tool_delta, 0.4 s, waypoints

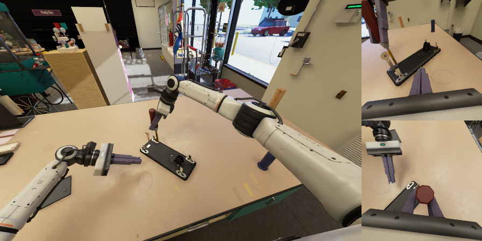R -146 418 466, -50 87 0, 0 0 100, 30. L -200 511 319, 83 50 24, 27 0 -96, 2. Base. Head -14 40. Camera 571, 0 64 77, 100 0 0

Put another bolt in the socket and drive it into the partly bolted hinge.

R504500492500500500470 L500500500500500500499 B500500500
